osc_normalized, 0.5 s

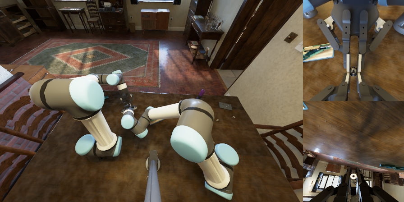R 391 226 136, 78 22 -59, -36 92 -14, 15. L 432 240 125, -52 -32 -79, -38 92 -12, 14. Camera -85 5 857, 61 4 -79, 6 -100 0

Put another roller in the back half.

[0.000, 0.000, 0.000, 0.000, 0.000, 0.000, 0.99, 0.000, 0.000, 0.000, 0.000, 0.000, 0.000, 0.43]
